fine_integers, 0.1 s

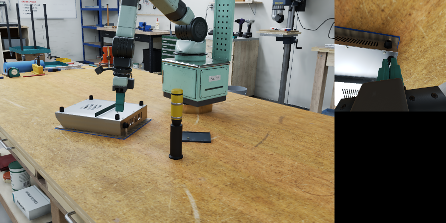R 481 106 873, 7 -6 -100, 64 77 0, 6. Camera 1094 1133 1217, -61 -74 -29, -78 63 1
48064,10629,87259,10399,28758,-458,620

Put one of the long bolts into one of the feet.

48322,10381,86958,10407,28747,-457,21
